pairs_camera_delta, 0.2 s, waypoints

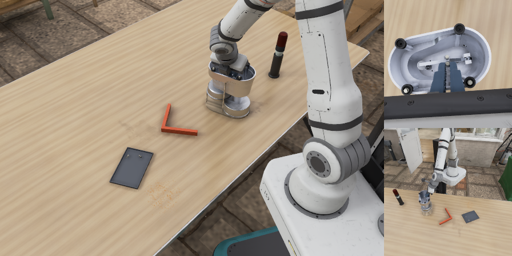R 144 -193 1175, 25 27 93, 86 38 -35, 7. Base. Camera 1679, 1 -67 -74

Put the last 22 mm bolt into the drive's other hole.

position x=+1 y=+2 z=+3 grip=+1 | base forward=+0 left=+0 turn_left=+0.0
